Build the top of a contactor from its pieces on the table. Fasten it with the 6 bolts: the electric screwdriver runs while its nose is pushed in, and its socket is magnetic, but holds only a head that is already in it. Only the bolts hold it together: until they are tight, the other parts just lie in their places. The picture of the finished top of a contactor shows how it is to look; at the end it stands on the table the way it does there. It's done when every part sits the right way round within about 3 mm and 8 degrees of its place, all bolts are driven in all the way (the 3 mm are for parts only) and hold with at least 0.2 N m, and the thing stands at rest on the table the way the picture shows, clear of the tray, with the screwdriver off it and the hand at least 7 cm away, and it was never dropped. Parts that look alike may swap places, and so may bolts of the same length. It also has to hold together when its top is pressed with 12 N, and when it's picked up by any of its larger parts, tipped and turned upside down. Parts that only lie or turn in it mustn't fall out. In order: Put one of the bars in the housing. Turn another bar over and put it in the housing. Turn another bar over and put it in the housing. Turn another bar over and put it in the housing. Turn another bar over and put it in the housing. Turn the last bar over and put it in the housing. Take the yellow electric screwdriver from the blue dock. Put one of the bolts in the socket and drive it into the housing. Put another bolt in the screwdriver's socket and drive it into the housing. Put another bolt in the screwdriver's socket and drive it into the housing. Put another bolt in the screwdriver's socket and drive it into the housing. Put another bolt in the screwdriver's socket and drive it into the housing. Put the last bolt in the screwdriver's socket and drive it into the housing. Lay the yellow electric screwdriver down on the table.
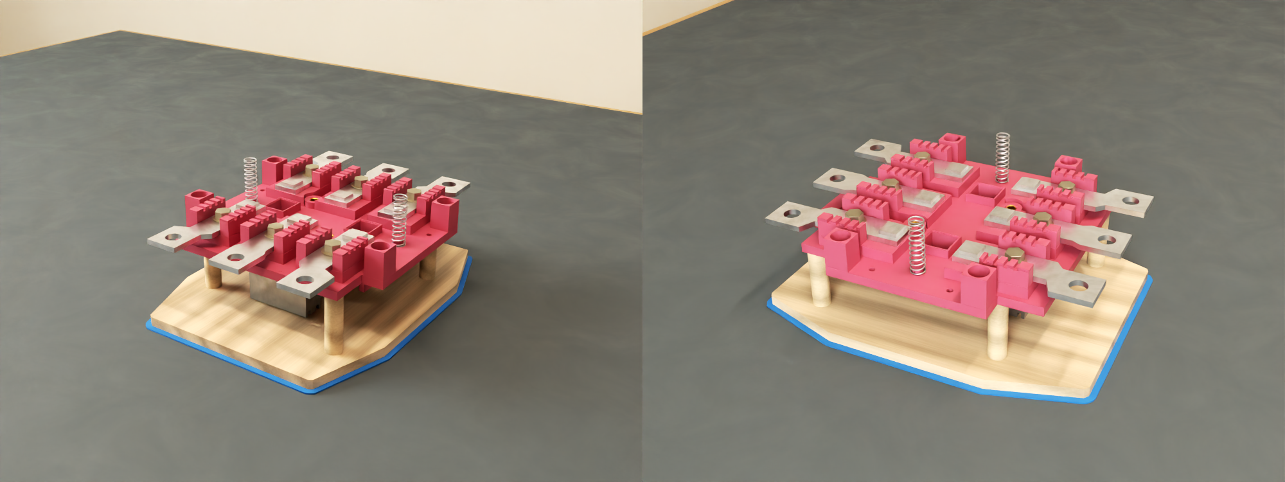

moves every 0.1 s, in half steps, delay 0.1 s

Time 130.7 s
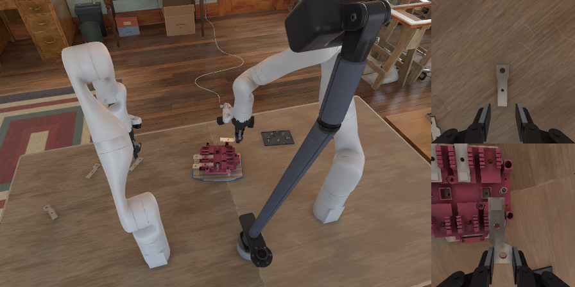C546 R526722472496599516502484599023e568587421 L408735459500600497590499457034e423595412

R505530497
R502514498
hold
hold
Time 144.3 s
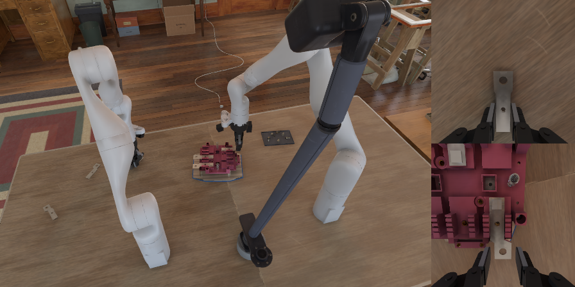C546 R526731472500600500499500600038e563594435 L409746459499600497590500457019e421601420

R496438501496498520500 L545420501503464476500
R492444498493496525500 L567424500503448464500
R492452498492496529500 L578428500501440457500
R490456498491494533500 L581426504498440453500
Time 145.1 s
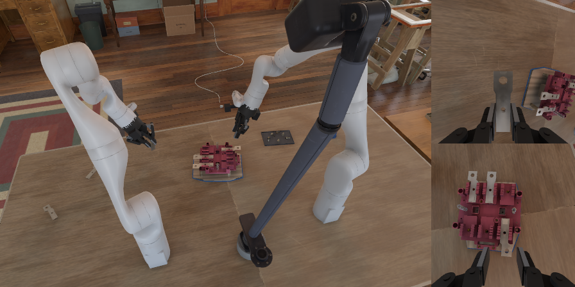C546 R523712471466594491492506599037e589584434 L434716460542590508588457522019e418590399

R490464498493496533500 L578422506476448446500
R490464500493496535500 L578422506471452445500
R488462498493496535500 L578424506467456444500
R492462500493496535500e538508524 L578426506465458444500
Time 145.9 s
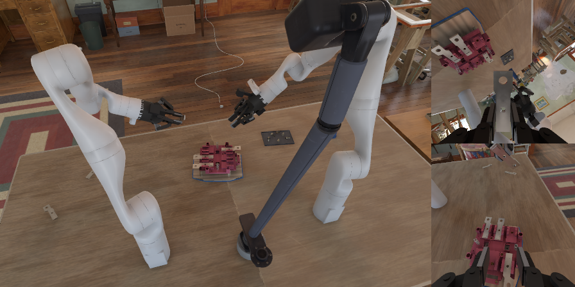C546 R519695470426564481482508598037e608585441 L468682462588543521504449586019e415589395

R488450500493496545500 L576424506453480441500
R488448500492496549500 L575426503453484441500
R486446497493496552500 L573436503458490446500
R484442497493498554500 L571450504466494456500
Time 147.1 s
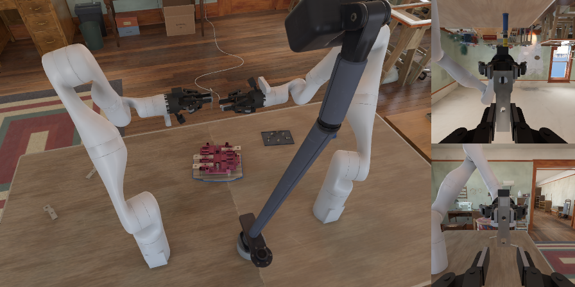C546 R509672468403500475475500597037e624605469 L495661465597500525475500597019e415594404

hold
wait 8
R496500499
R486500497
R476498495
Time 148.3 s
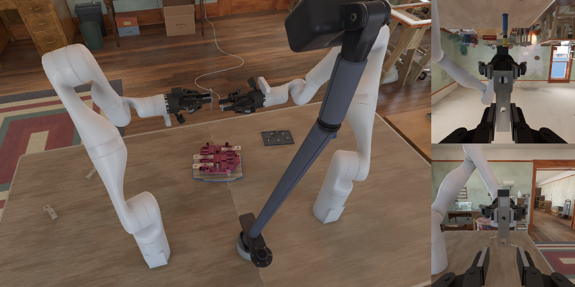C546 R508672468403500475475500597037e624605470 L495661465597500525475500597019e415594404

R469498494
R468498495
R471500492
R478502496
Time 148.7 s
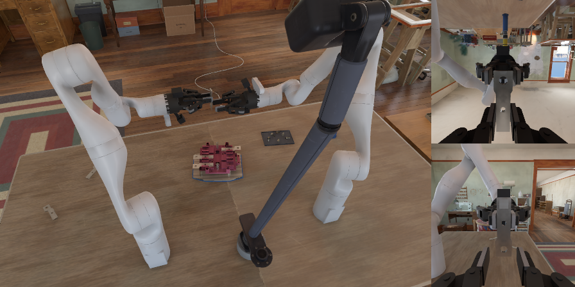C546 R502672467403500475475500597037e620606471 L495661465597500525475500597019e415594404

R485500495
R492500500
R496500499500500498500
hold
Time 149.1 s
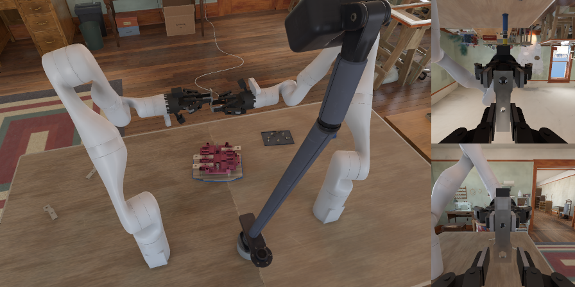C546 R500672466403500475475500597037e618606472 L495661465597500525475500597019e415594404

hold
hold
R500500500500500500481
hold
hold
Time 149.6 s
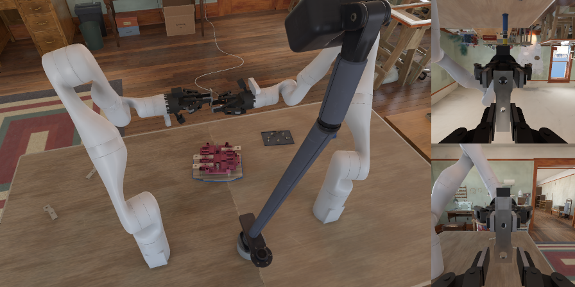C546 R499672466403501475475501597037e618606471 L495661465597500525475500597019e415594404

hold
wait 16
L500500500500500500515
hold
hold
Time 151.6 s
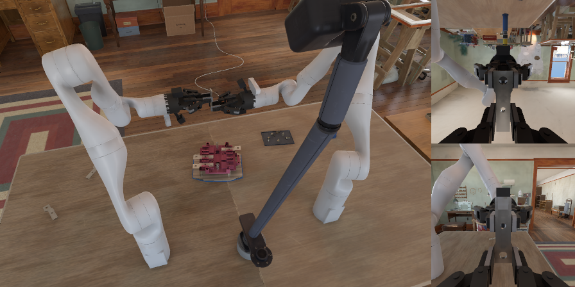C546 R499672466403501475475501597023e618606471 L495661465597500525475500597019e415594404

hold
hold
R511500504 L490500498
R525502505 L475500495
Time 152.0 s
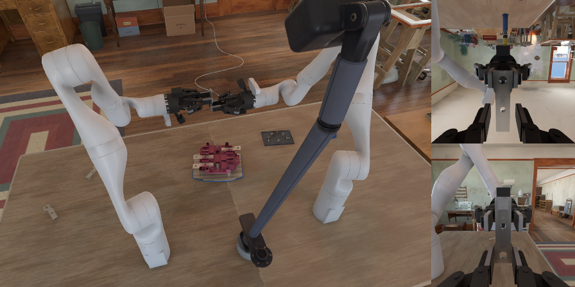C546 R499672466403501475475501597023e618606471 L495661465597500525475500597034e415594404

R536516505503504486500 L449508491495500503500
R539534500506506469500 L425520487490500510500
R536550493510508453500 L408536489482500519500
R532560492511508445500 L404546488474500525500
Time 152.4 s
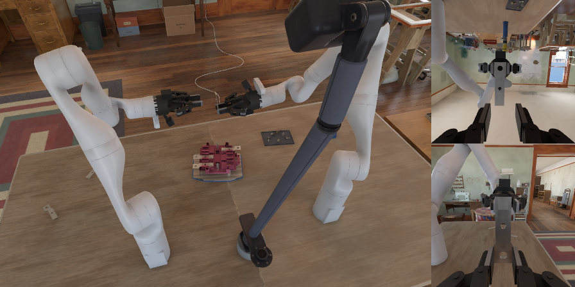C546 R506676466403511477477501597023e620600464 L485663463597504525475502597034e412593401

R525562489509508445500 L404552488472498529500
R520558492511510447500 L404556490471496531500
R520552492510510451500 L404558492469496530500
R520548490512510453500 L402556492469494530500
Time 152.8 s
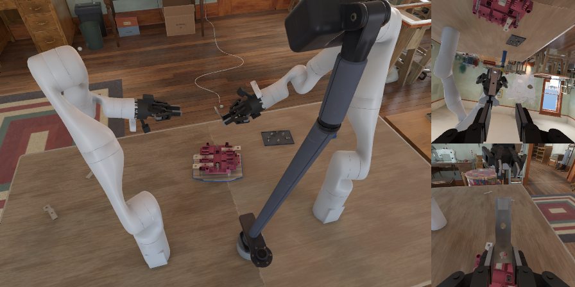C546 R512690465415551486484501599023e613586444 L463675460592530524470518594034e412591396

R522544492510508459500 L402556492471492533500
R518540493508506463500e461482443 L400556492473492533500
R515534495507506467500 L406554491473492531500
R511530494508506469500e462490455 L412552490476490530500
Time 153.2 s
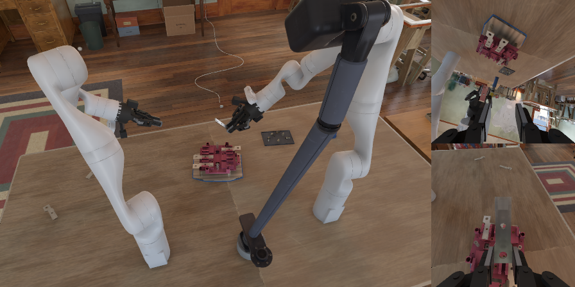C546 R516699463432573494490499599023e606581430 L442687458582553520460529587034e412590396

R513528495508506473500 L418548489478490528500
R511528494505506475500e466494468 L420544492480490527500
R511528494505506475500 L424542492481490525500
R511526494505506475500 L426540493481490525500
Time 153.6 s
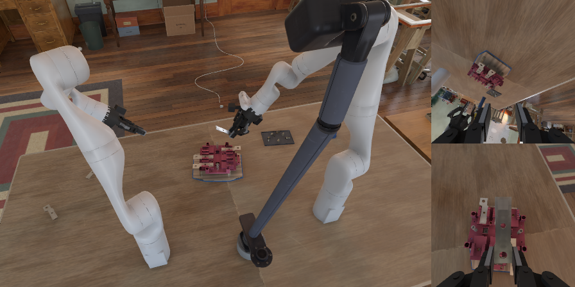C546 R519705462447585500494496600023e599579423 L425696456569570517448533579034e413591397

R512524492507504475500e463500474 L427542495483488525500
R511524494507504475500 L430542494485488525500
R511524494505506475500e456502475 L426542493485488525500
R513528495505506475500 L422540492484488527500
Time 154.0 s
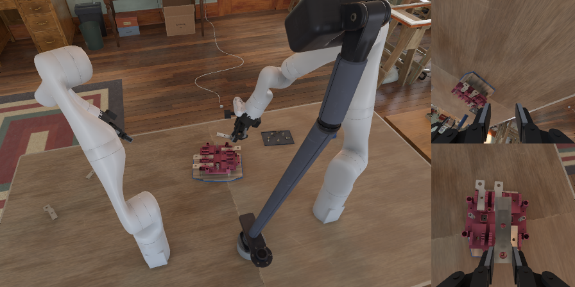C546 R521710461463593506496492600023e592579418 L410705455555583513436532570034e413592400

R514532493506506473500e442508474 L416542491484484529500
R514534491508506471500 L412546490483482531500
R514536491508506469500 L406550491483482533500
R514538493508506471500 L402550492483480535500
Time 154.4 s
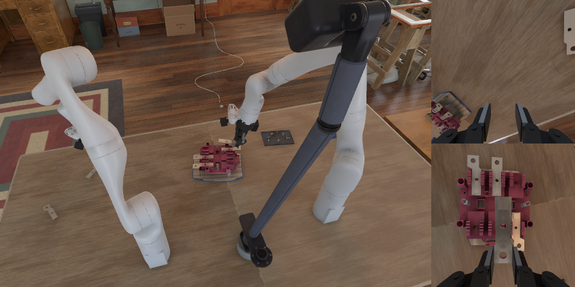C546 R523715460478597511498489599023e581581414 L395713453539592508424527559034e414594405

R513540495506506473500 L402550492484480536500
R513542495504504478500 L402552488486480536500
R511544494503504484500 L406554489488480536500
R505540497504502493500 L422558490492484531500
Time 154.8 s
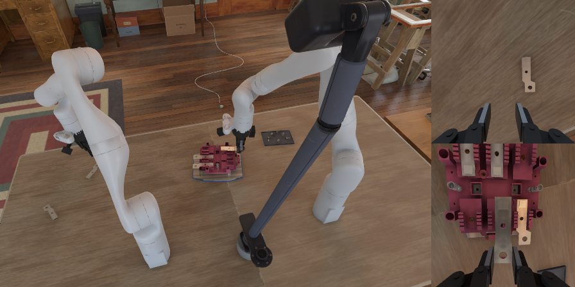C546 R526724459498599516500484599023e567585411 L371724450512599500411511544034e415599412

R500532498e466516497 L446558495496490522500
L472550496498494512500
R500504500500500500500 L492534498
L502518500
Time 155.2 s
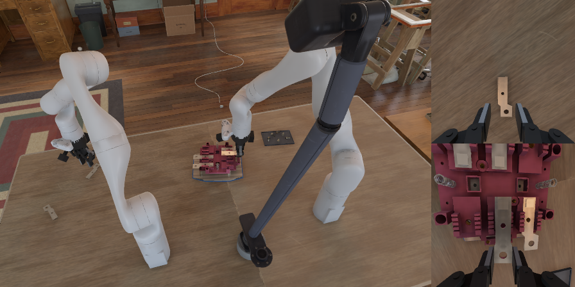C546 R526729459500598517500483598023e560588410 L362735449500600497407501537034e414604420

hold
L502500500
hold
hold
hold
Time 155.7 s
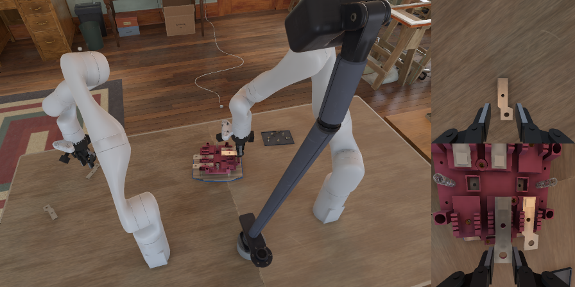C546 R527729459501599517500483599023e560589410 L362737449499600497407500537034e414605421

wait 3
R500504500
R500508498
R500512498
R500510500
R500508500
